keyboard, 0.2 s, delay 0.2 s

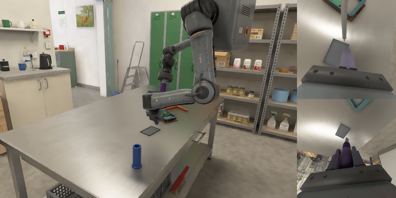R 103 315 1223, -17 87 -47, 98 18 -2, 34. L 66 485 1099, 18 83 53, 89 9 -45, 0. Base. Camera 561, 1 29 96, 100 -3 0

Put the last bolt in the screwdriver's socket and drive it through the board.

R> a2 r1 w14 i4 q6 j1 x10 L> d4 r1 w9 i1 e6 j5
